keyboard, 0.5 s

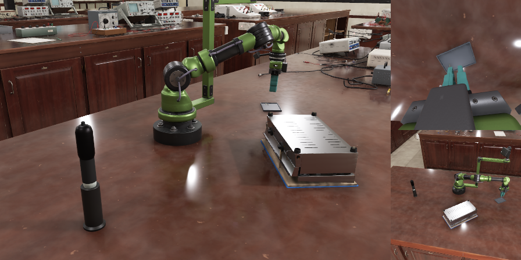R 337 393 1547, -4 100 1, -26 -1 -96, 11. Camera 479, 0 35 94, 100 0 0

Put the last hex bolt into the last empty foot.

> d4 f32 w19 k1 e5 l2
